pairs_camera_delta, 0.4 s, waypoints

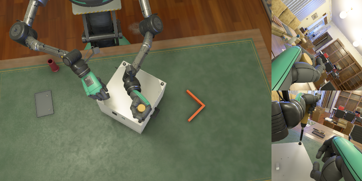R -125 14 1079, 48 41 77, 31 74 -59, 2, tips 18 35 106, 18 59 108, 6 44 74, -10 40 66, -21 39 59. L -4 121 903, -38 82 -43, -93 -31 21, 0, tips 36 -63 103, 20 -36 70, 5 -34 69, -9 -33 63, -22 -32 59. Base. Camera 1296, 0 -36 -93

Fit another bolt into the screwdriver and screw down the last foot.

R: position x=+0 y=+0 z=+1 rotation rx=-0.1 ry=+0.3 rz=+0.5 grip=-1 thumb thumb_x=-1 thumb_y=+0 thumb_z=+0 index index_x=+0 index_y=+1 index_z=+0 middle middle_x=+0 middle_y=+0 middle_z=+0 ring ring_x=+0 ring_y=+0 ring_z=-1 little little_x=+0 little_y=+0 little_z=+0 | L: position x=+0 y=+2 z=+6 rotation rx=+0.0 ry=-0.5 rz=+0.2 thumb thumb_x=-2 thumb_y=-3 thumb_z=-2 index index_x=+1 index_y=-8 index_z=-14 middle middle_x=+0 middle_y=-10 middle_z=-9 ring ring_x=-1 ring_y=-8 ring_z=-8 little little_x=+1 little_y=-8 little_z=-10 | base forward=+0 left=+0 turn_left=+0.0
